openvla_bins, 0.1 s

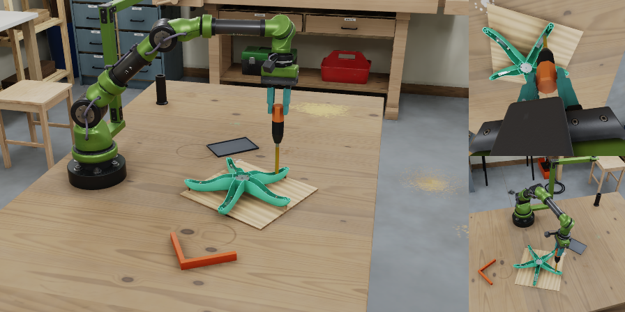R 121 -129 1593, -2 95 32, 97 10 -22, 31. Camera 809, -1 -90 -44

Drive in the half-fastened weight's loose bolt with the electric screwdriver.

128 128 128 128 128 128 58
